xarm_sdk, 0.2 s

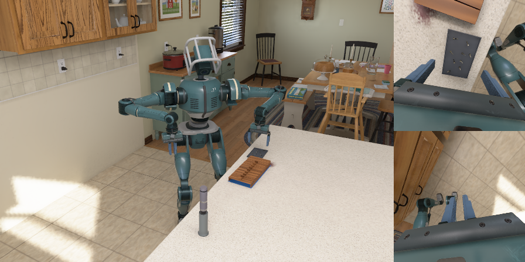R 400 -249 132, 0 0 -100, 12 -99 0, 17. L 284 323 85, 0 0 -100, -65 -76 0, 110. Base. Camera 2105 -468 985, -90 19 -39, 21 98 0
right.set_servo_cartesian([400.5, -249.1, 132.0, 179.9, -0.1, 6.9])
right.set_gripper_position(130)
left.set_servo_cartesian([284.4, 322.8, 85.3, 179.8, -0.2, -40.2])
left.set_gripper_position(849)
base.move(0.0, 0.0, 0.0)

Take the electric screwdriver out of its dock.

right.set_servo_cartesian([400.4, -249.1, 132.2, 179.9, -0.1, 6.9])
left.set_servo_cartesian([284.3, 322.5, 87.3, 179.6, -0.1, -40.2])
base.move(0.2, -0.2, 0.0)
